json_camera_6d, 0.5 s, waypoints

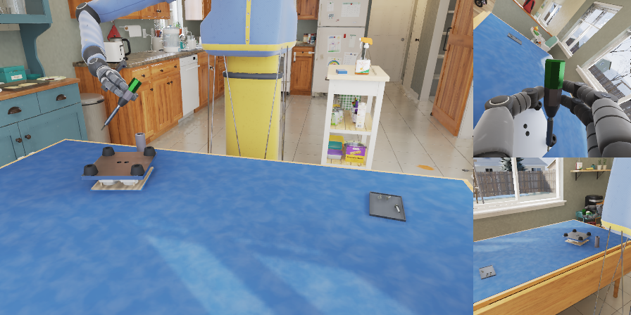R -384 -226 1171, 63 50 -60, -49 -35 -80, 25, tips 0 -24 175, 15 25 177, -15 24 177. Base. Camera 522, 0 -93 -38
{"arm": {"position": [-0.384, -0.226, 1.171], "rotation": [0.608, -0.794, -0.026, -0.486, -0.346, -0.802], "gripper": 0.025, "thumb": [0.000, -0.024, 0.175], "index": [0.015, 0.025, 0.177], "middle": [-0.015, 0.024, 0.177]}, "base": [0.000, 0.000, 0.000]}

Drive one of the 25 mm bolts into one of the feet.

{"arm": {"position": [-0.438, -0.225, 1.202], "rotation": [0.218, -0.926, -0.309, -0.821, -0.003, -0.570], "gripper": 0.011, "thumb": [0.000, 0.002, 0.164], "index": [0.015, 0.002, 0.168], "middle": [-0.015, 0.004, 0.169]}, "base": [0.000, 0.000, 0.000]}
